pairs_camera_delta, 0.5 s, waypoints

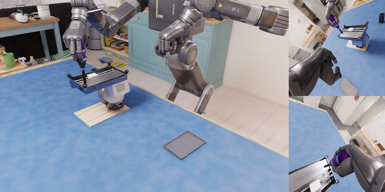R -248 -155 930, 1 88 47, -17 47 -87, 28, tips 12 28 124, 25 70 125, 7 71 124, -10 43 56, -22 41 51. L 90 -150 884, 0 87 49, 99 -8 15, 3, tips 18 -33 106, 18 -60 108, 7 -43 74, -10 -40 66, -22 -39 59. Base. Camera 621, 0 -87 -49

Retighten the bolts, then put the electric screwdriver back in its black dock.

R: position x=-1 y=+9 z=+5 rotation rx=+0.9 ry=+0.4 rz=+0.0 grip=-15 thumb thumb_x=+7 thumb_y=+32 thumb_z=-13 index index_x=-3 index_y=-15 index_z=-4 middle middle_x=-1 middle_y=-17 middle_z=-5 ring ring_x=+0 ring_y=+0 ring_z=+0 little little_x=+0 little_y=+0 little_z=+1 | L: position x=+0 y=+0 z=+0 rotation rx=+0.1 ry=+0.1 rz=-0.1 grip=-1 thumb thumb_x=+0 thumb_y=+0 thumb_z=+0 index index_x=+0 index_y=+1 index_z=+0 middle middle_x=-1 middle_y=+0 middle_z=+0 ring ring_x=+0 ring_y=+0 ring_z=-1 little little_x=+0 little_y=+0 little_z=+0 | base forward=+0 left=+0 turn_left=+0.0
